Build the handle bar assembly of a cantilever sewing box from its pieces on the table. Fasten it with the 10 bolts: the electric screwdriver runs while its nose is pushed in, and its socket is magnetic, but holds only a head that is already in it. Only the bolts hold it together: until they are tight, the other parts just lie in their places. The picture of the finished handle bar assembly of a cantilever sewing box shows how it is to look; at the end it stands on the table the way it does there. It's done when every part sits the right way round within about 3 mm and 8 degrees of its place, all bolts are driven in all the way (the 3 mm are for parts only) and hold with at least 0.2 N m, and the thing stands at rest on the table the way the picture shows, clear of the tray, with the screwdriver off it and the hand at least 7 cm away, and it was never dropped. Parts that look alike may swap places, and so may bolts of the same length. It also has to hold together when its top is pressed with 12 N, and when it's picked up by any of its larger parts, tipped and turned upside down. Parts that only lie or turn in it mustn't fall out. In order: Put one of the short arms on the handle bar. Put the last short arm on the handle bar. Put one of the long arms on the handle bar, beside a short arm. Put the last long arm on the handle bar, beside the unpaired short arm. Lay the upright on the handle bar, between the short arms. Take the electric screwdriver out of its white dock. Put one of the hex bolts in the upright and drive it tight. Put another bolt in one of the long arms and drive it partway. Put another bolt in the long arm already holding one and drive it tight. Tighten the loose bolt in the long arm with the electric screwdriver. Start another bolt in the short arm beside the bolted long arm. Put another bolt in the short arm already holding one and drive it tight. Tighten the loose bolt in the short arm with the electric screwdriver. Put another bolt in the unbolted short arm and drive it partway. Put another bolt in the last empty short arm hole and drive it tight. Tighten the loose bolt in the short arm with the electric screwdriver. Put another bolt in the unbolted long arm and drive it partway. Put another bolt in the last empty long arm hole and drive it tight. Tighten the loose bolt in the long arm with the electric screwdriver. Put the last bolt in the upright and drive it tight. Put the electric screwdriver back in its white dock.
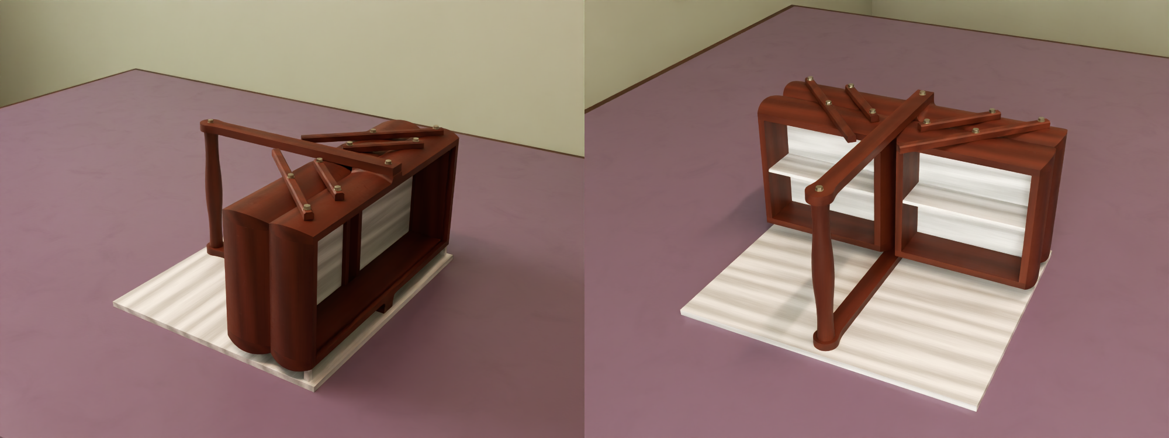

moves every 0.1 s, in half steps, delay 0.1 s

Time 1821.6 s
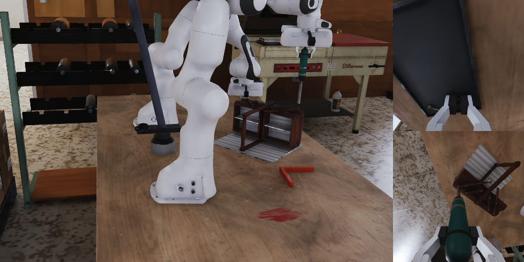C520 R613570670500600500400500504030e530509583 L576666832500600500400500505010e520534772

hold
L500496500
L500490500500500500497
L501480504500500500507
L499476510
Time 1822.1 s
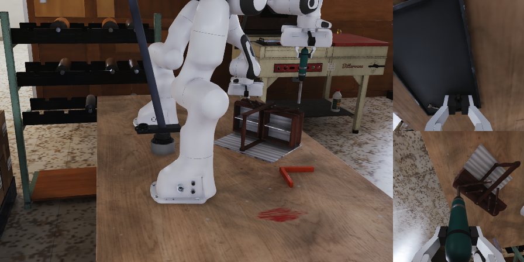C520 R613570670500600500400500504030e530509583 L576666832500600500400500505008e519533772

L501478513
L501484513
L502490509
hold
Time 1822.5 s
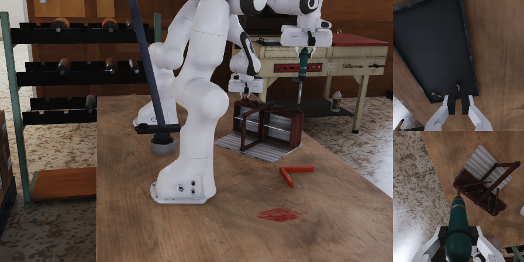C520 R613570670500600500400500504030e530509583 L576661834500600500400500505009e518532771

L500500500
hold
hold
Le509502490
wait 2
